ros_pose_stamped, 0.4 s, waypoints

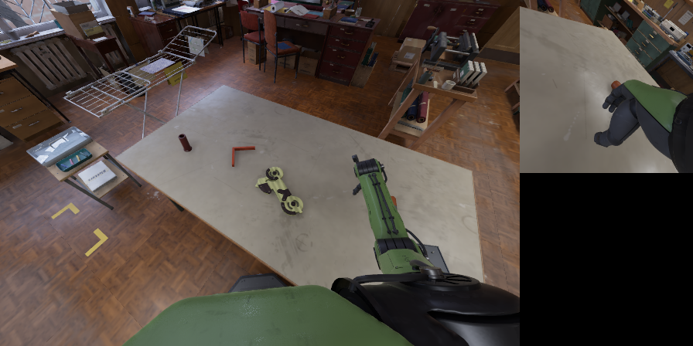R 467 -499 822, 4 9 -100, -9 -99 -9, 51, tips 15 14 124, 24 80 126, 6 81 125, -10 40 65. Base. Head -5 54. Camera 123 -7 1505, 59 -5 -81, -9 -100 0
pose: {position: {x: 0.4674, y: -0.4995, z: 0.8216}, orientation: {x: -0.998, y: 0.044, z: -0.016, w: 0.043}}
gripper: {position: 0.0514}
thumb: {thumb_x: 0.0154, thumb_y: 0.0142, thumb_z: 0.1244}
index: {index_x: 0.0236, index_y: 0.0800, index_z: 0.1255}
middle: {middle_x: 0.0063, middle_y: 0.0811, middle_z: 0.1253}
ring: {ring_x: -0.0098, ring_y: 0.0401, ring_z: 0.0655}
base: {forward: 0.0000, left: 0.0000, turn_left: 0.000}
head: {pan: -0.086, tilt: 0.941}

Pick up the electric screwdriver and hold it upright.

pose: {position: {x: 0.4207, y: -0.5819, z: 0.8299}, orientation: {x: -0.988, y: 0.157, z: 0.008, w: -0.003}}
gripper: {position: 0.0536}
thumb: {thumb_x: 0.0154, thumb_y: 0.0124, thumb_z: 0.1244}
index: {index_x: 0.0236, index_y: 0.0809, index_z: 0.1255}
middle: {middle_x: 0.0063, middle_y: 0.0806, middle_z: 0.1253}
ring: {ring_x: -0.0098, ring_y: 0.0402, ring_z: 0.0664}
